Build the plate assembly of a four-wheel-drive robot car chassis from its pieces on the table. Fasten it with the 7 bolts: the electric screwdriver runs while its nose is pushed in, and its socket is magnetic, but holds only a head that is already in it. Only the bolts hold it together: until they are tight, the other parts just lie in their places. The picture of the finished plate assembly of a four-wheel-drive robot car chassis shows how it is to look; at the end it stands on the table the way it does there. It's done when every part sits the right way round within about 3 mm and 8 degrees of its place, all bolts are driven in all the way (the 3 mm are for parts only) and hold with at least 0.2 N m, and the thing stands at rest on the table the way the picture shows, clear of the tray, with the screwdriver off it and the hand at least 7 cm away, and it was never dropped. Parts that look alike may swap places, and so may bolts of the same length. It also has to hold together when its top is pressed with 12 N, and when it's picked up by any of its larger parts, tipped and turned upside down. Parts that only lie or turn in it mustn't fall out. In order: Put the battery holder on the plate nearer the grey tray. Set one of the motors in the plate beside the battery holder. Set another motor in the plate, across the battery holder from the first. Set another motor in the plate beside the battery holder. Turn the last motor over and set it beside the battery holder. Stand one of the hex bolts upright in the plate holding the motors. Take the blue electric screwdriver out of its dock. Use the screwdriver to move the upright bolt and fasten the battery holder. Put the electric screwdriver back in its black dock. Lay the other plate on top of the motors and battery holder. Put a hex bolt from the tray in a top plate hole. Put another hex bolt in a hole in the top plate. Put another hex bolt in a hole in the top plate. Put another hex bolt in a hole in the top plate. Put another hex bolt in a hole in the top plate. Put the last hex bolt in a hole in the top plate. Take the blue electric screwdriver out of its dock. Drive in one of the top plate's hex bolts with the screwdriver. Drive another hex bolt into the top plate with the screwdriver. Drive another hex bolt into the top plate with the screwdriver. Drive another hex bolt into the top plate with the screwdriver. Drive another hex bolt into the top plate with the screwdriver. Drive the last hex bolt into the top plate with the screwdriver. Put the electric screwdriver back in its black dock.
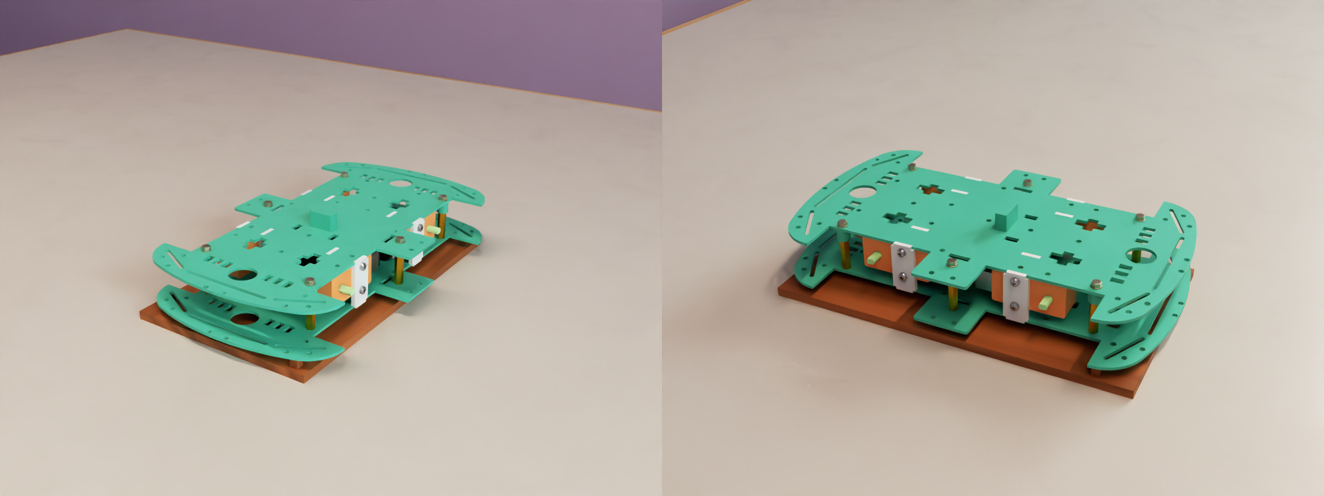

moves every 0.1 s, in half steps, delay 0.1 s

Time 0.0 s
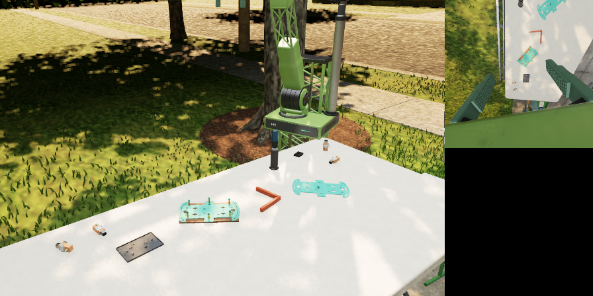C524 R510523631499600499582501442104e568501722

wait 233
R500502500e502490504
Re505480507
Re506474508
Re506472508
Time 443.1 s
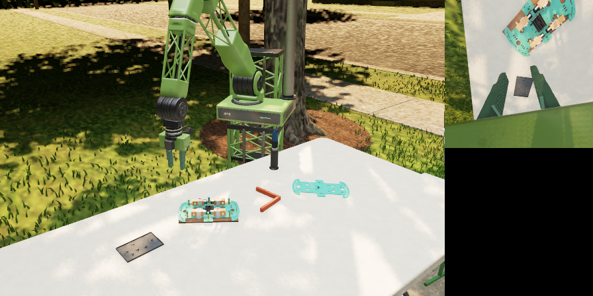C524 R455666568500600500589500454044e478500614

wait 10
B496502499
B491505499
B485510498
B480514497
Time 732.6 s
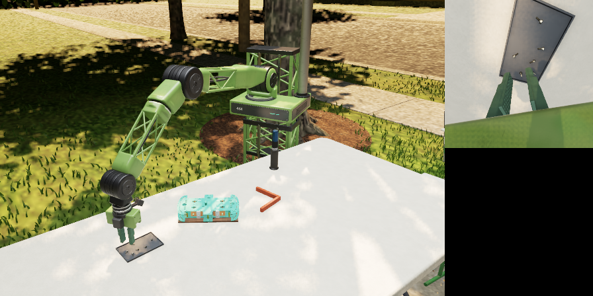C524 R412717516500600500593500464026e463590597

hold
hold
hold
hold
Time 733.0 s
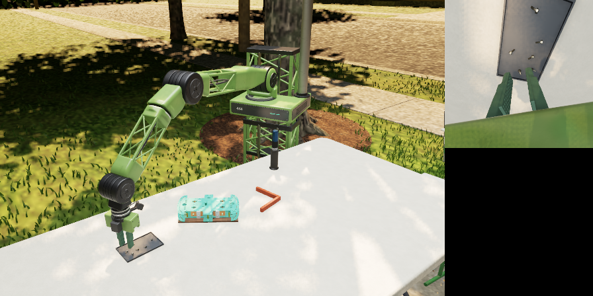C524 R412718515500600500592500462026e463591597

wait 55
R500502500500500500495
R502506501
R502514504500498500487
R503520505
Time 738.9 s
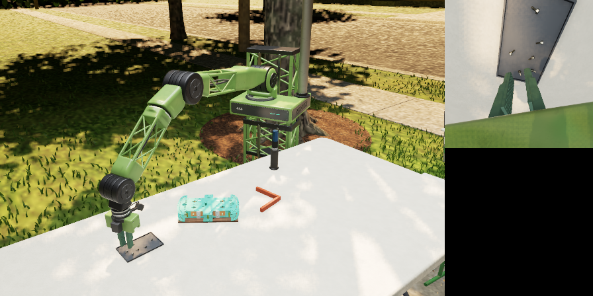C524 R412719515500600500593500463012e462592597

R503522505499498502500
R500518503
R500514500500498500500
R500512500
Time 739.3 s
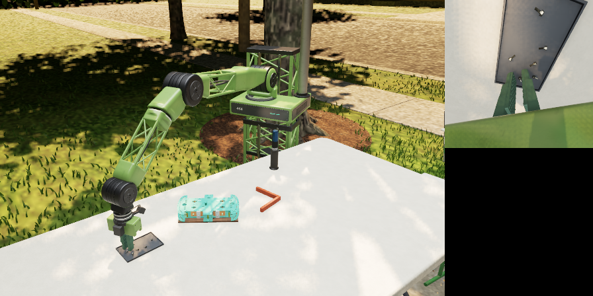C524 R412723516500600500593500464013e462593597

R500508500500500500503
R500504500500500500503
R500504500500500500503
R500502500500500500495
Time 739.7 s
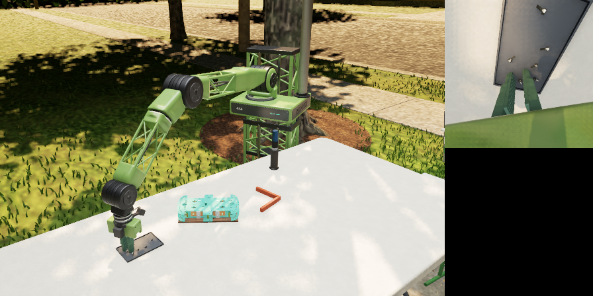C524 R412725516500600500593500464016e462595597

hold
hold
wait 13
R500500500500500500489
hold
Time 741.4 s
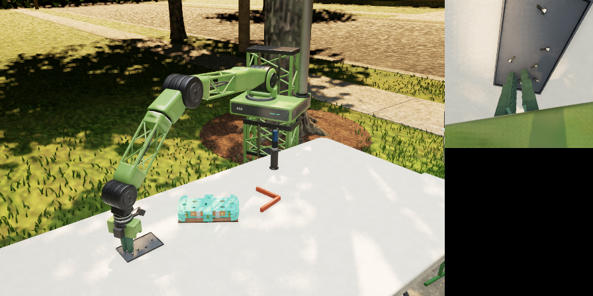C524 R412725516500600500593500464011e462595597

hold
hold
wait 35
R500498500
R500494500
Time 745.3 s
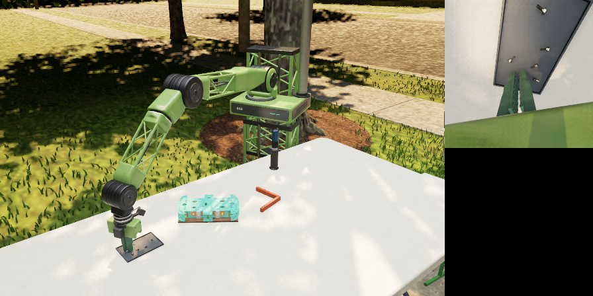C524 R412725516500600500593500464006e462595597

R502490501
R506482502501500498500
R513472506504502495500
R531468516509504492500
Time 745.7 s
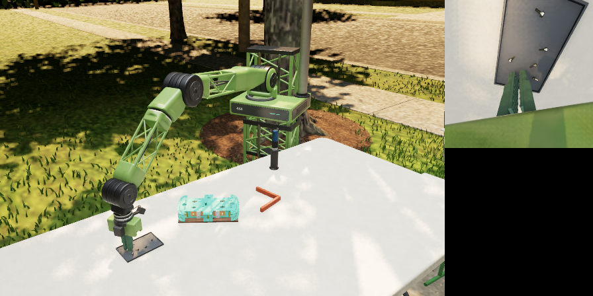C524 R413722517501600501593500464006e463592597

R548470527518506489500
R568474538524508484500
R582476546527510481500
R590474550530512478500
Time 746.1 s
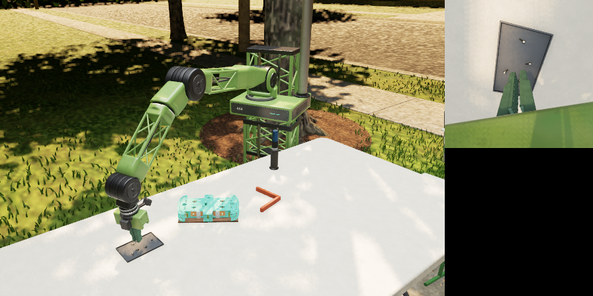C524 R423716522509599511591497459006e466587596

R590474550531512477500
R588476551533512478500
R591474551533512478500
R592472547531510477500
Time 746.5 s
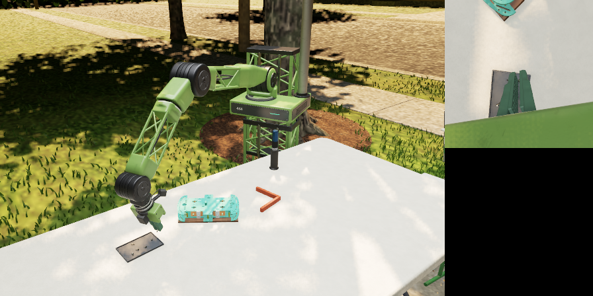C524 R443711533525592531586493450006e471583594

R591472545531510477500
R588474545531512477500
R589478547533512478500
R591482545533512478500
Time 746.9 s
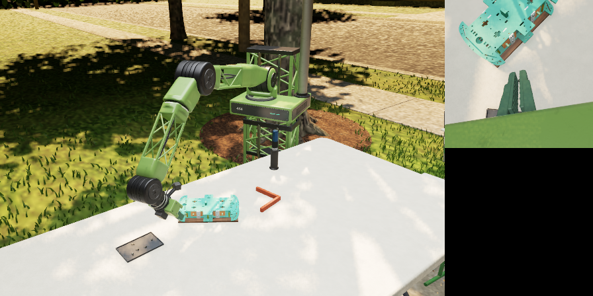C524 R465704545545575549580492440006e477582591

R591488545531512477500
R589492544531512477500
R589496544530512478500
R591500542530512478500
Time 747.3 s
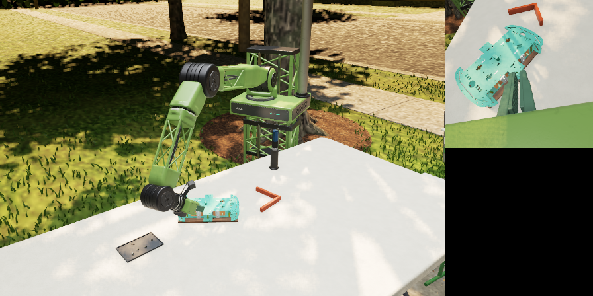C524 R485702554560554559573494432006e481584588

R586502541530512478500
R576506535528512480500
R563504529523510483500
R545502521516506488500
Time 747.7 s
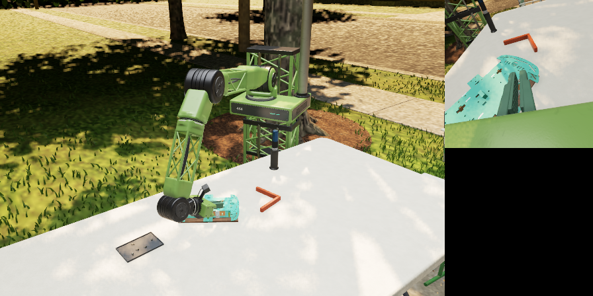C524 R503703563572531562566499425006e485590586

R528502514511504494500
R513502506505502497500
hold
hold
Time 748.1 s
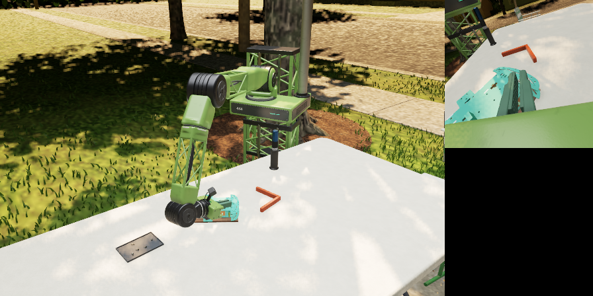C524 R509703565574524562564501423006e486592585

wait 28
R500502500
R500506500
R500512500
R499514502
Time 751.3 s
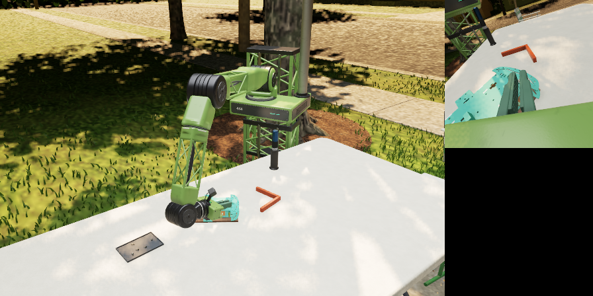C524 R509704565574523563564501423006e486593585

R499514502
R500510500
R500506500
R500504500
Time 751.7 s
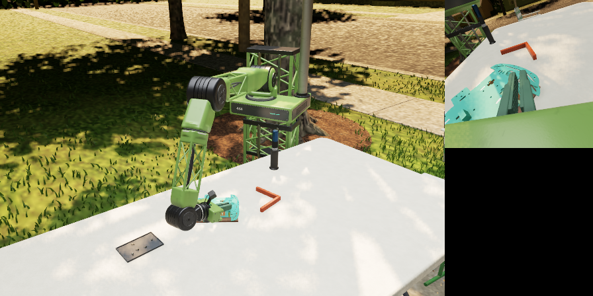C524 R509707566574523563564501423006e486595584

R500506500
hold
hold
hold
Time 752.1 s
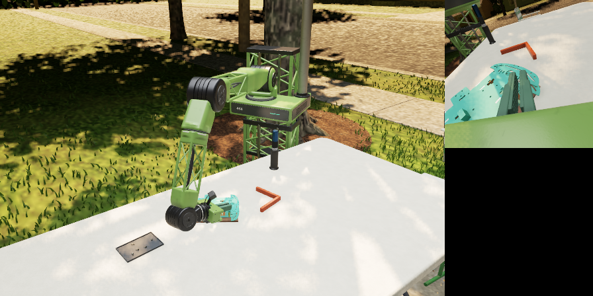C524 R509707566574523563564501423006e486595584

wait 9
R502504501
hold
hold
R503504500
hold
R500502500
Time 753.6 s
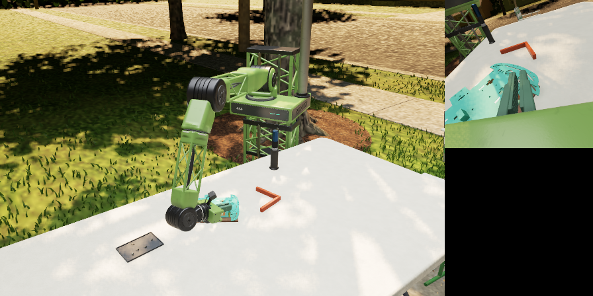C524 R509707565574523563564501423006e486596584

R497498500
R497500500
hold
R499500502
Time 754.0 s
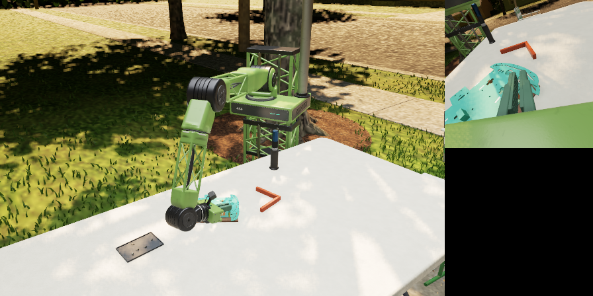C524 R509707565574524562564501423006e486596584

hold
R502500501
hold
hold
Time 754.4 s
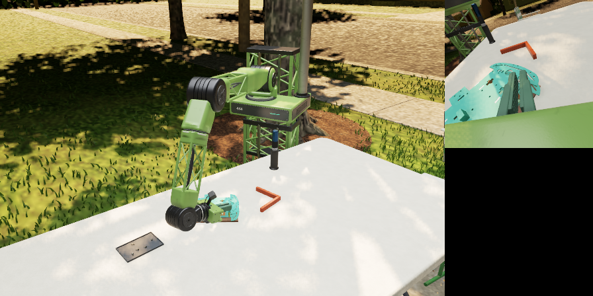C524 R509707566574524562564501423006e486595584

hold
R498502499
hold
hold
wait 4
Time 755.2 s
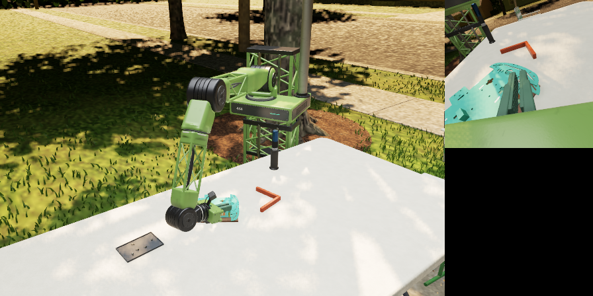C524 R509707566574524562564501423006e486596584

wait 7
R500502500
R500504500
R500504500
R500502500500500500514
R500502500500500500505
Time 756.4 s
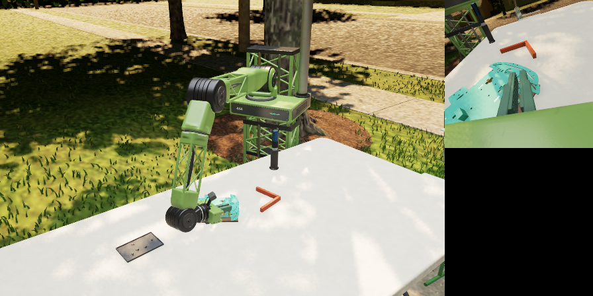C524 R509708566574523563564501423012e486596584

hold
hold
hold
hold
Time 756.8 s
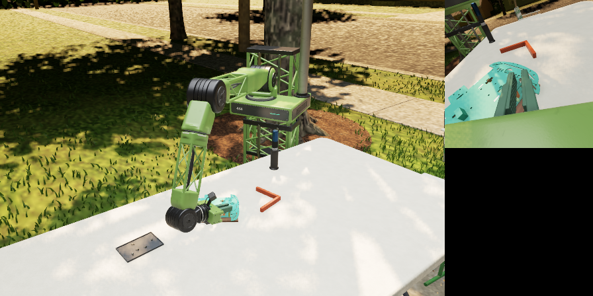C524 R509708566574523563564501423011e486596584

hold
hold
hold
hold
hold
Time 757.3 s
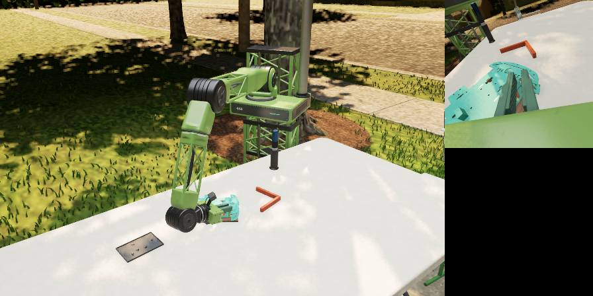C524 R509708566574523563564501423011e486596584

hold
hold
hold
hold
hold
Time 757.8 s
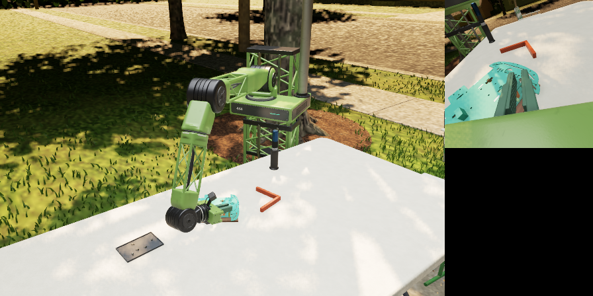C524 R509708566574523563564501423011e486596584

hold
hold
hold
hold
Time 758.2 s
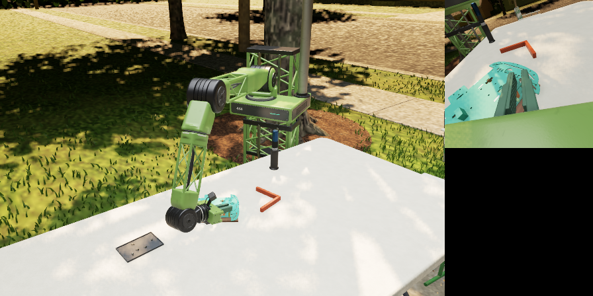C524 R509708566574523563564501423011e486596584

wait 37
R497498497
R493496496
R487492491
R481486486500504503503
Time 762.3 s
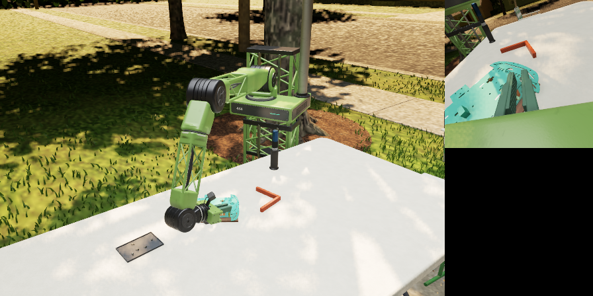C524 R507707564574524562564501423011e485597585

R472484478502510510500
R464482474505516515503
R458484471507524522500
R453486469506530529500
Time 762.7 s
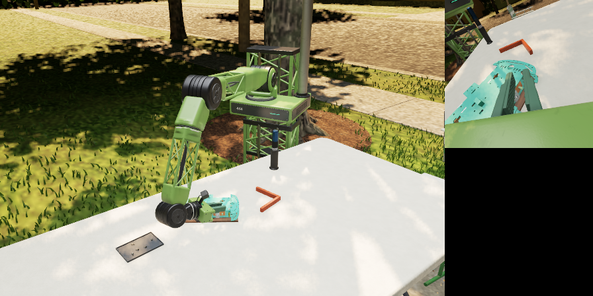C524 R499704559579530554554510416017e479592588

R450488469508534534500
R449492471509538535504
R449494471509538535500
R447496469508538534503
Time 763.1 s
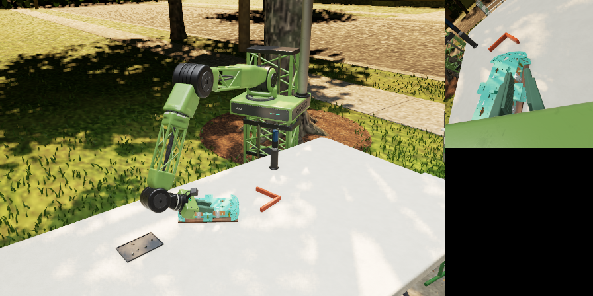C524 R489702553581546537528525407021e473584593

R447500469506536535500
R444504472508536536500
R442506473509538535500
R440512471509538535500
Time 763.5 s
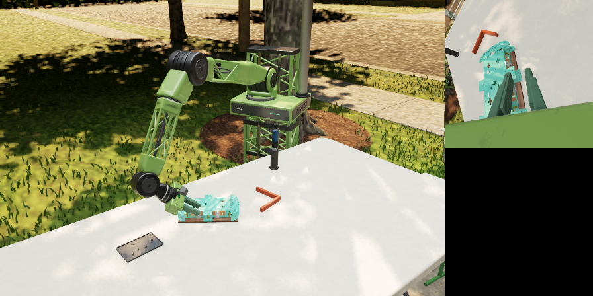C524 R475702546573567516488535407024e467572600

R442514473508536536500
R440518474508536536505
R437522474509536535500
R437522474509536535500
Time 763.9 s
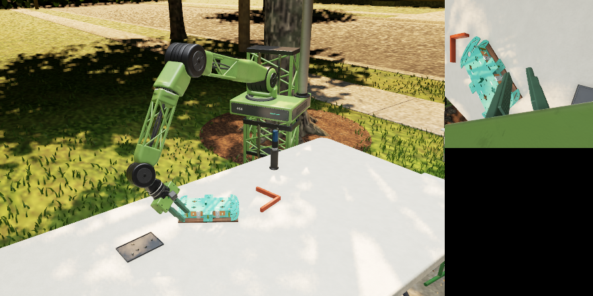C524 R461706540555583503454534418029e466566602

R439524476510536538497
R439526476510536538500
R438528477508536536500
R438528480508536536500
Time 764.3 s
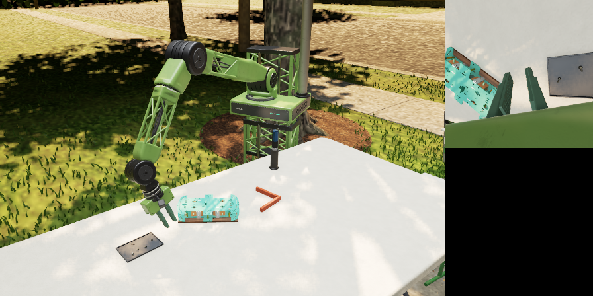C524 R447711535531595497426523437026e467565602

R439526481509534535500
R445524481509532532500
R454522483507528528500
R464514487506522524500
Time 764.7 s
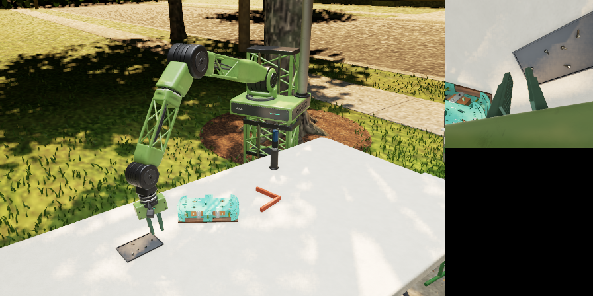C524 R435716531508600498409507459026e469568600

R474510493504514517500
R484508497504508511500
hold
hold
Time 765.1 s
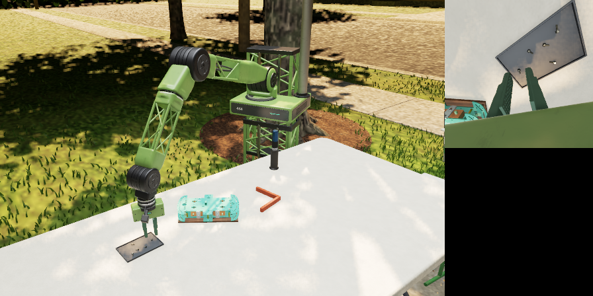C524 R431718530500600500406500466026e470570598

hold
hold
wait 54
R500500500500500500496
R500504500
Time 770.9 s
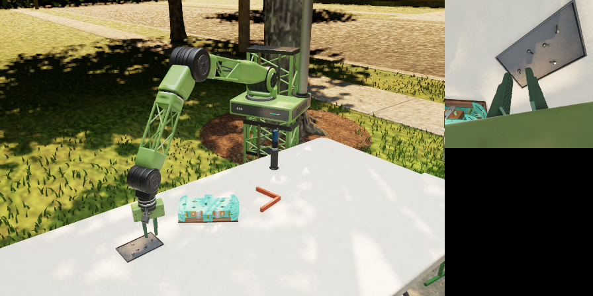C524 R431717530500600500406500466026e470570598

R500510497500500500489
R502516494
R502520494
R501520496
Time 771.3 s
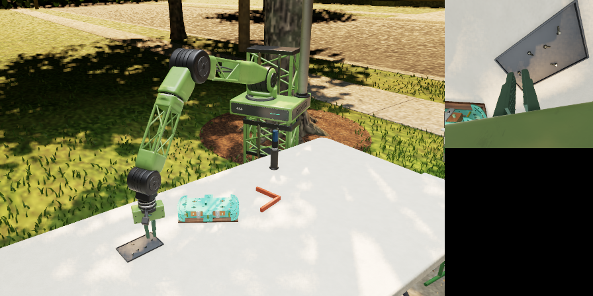C524 R431720529500600500406500466013e470573597

R501518496
R501514498
R500510500500498500503
R500506500500498500503
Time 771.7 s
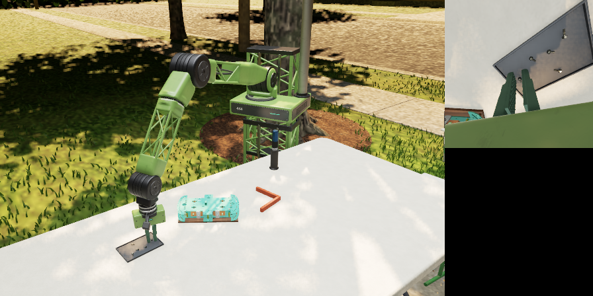C524 R432724528500600500406500466013e470576596

R500504500500500500496
R500502500
hold
hold
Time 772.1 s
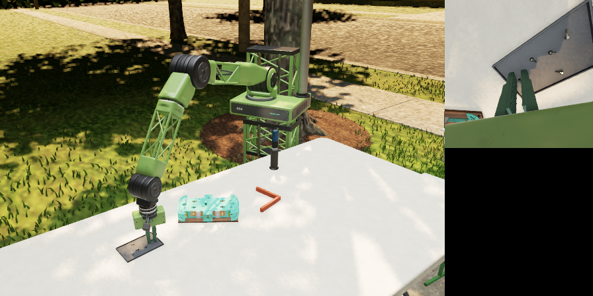C524 R432724528500600500406500466011e470576596

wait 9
R500500500500500500489
hold
hold
hold
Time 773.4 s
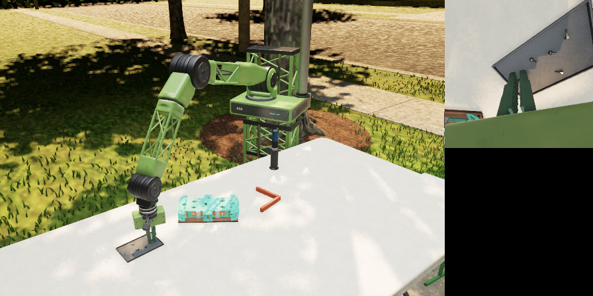C524 R432724528500600500406500466006e470576596

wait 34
R500496500
R500490500
R502482501498498499500
R505476504498496496500
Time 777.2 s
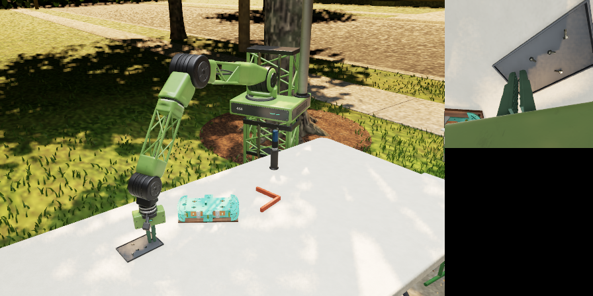C524 R432723528500600500406500465006e470574597

R509474508495492490500
R515474510491488486500
R519476514487482481500
R527482518487478475500
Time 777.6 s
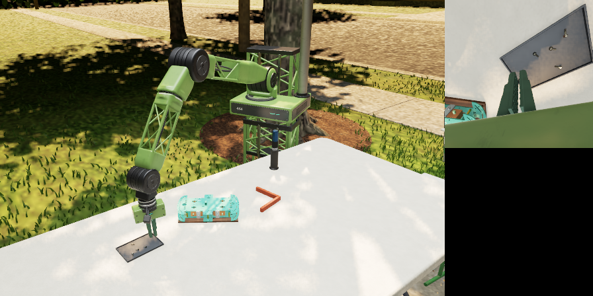C524 R434717530507600495409505458006e468568600

R528484519484476473500
R530480524481474470500
R531478525481470467500
R534480528482468466500
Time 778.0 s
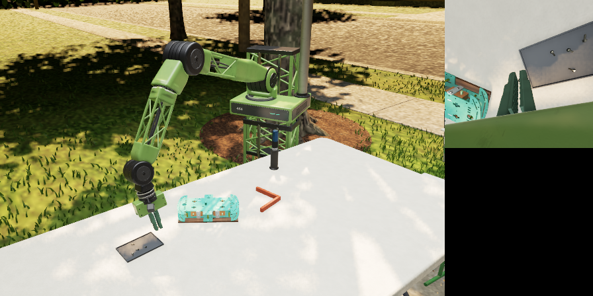C524 R441713535529595487422516440006e462564606

R535478530481468464500
R535474533479468463500
R536476535478466462500
R538476536478466462500
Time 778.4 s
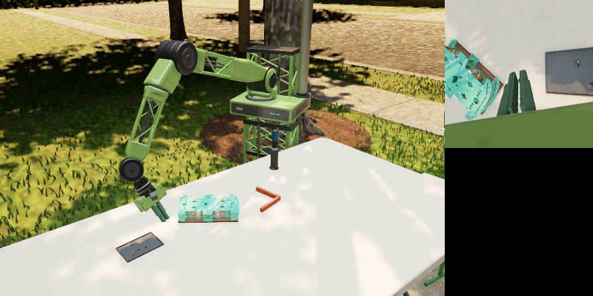C524 R448708542556582484444523420006e454566610

R536474537479466463500
R534476538479466463500
R534484538479466463500
R534490540479466463500
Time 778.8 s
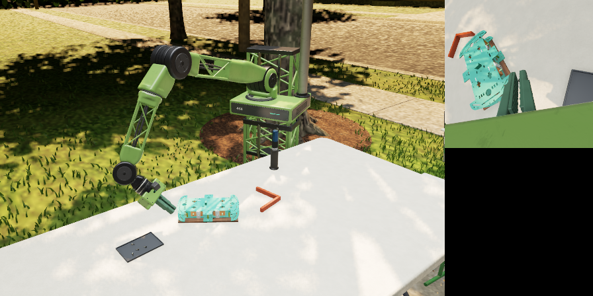C524 R456703550578561490473519406006e449574611

R532494542479464463500
R530500542479464463500
R525504538481468464500
R522506535485472468500
